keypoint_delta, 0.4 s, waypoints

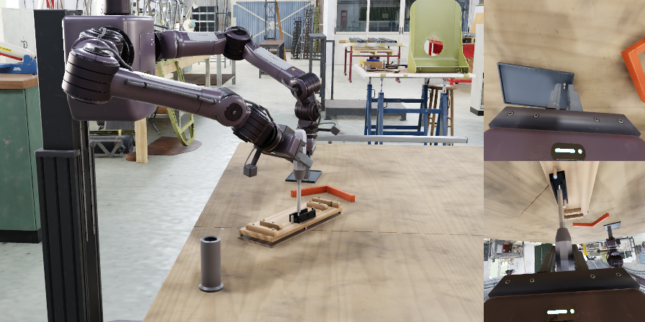R 143 332 1446, 61 54 59, -70 0 72, 29. L 204 480 1909, 0 100 0, -22 0 -98, 13. Base. Camera 1265, 0 22 97, 100 0 0

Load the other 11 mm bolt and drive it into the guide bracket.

R499500502479500520519500478 L501503500500499500501499500 B500500500
